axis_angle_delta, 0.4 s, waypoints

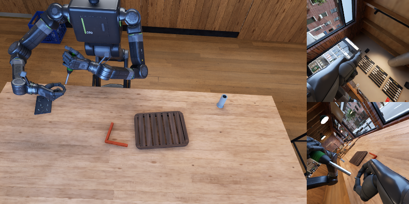R 442 -124 974, -64 73 -22, 76 64 -10, 0, tips 18 41 106, 19 53 107, 7 45 63, -10 43 56, -22 42 51. L 370 -85 1178, -59 -76 26, -78 47 -42, 0, tips 66 -94 79, 22 -42 76, 5 -40 75, -11 -37 73, -29 -47 77. Base. Camera 1212 330 1881, -61 3 -79, -2 100 6

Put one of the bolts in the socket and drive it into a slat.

right position: 0.0 0.1 0.1; thumb: 0.0 0.5 -0.2; index: 0.1 -0.6 -0.3; middle: 0.0 0.0 0.0; ring: 0.0 0.0 0.0; little: 0.0 0.0 0.0
left position: 0.0 0.0 0.1; rotation: 0.44 -0.90 -0.01 0.3; thumb: -0.2 -0.1 0.0; index: 0.0 -0.1 -0.5; middle: 0.0 -0.2 -0.5; ring: 0.0 -0.1 -0.3; little: 0.0 0.1 -0.1
base: 0.0 0.0 0.0
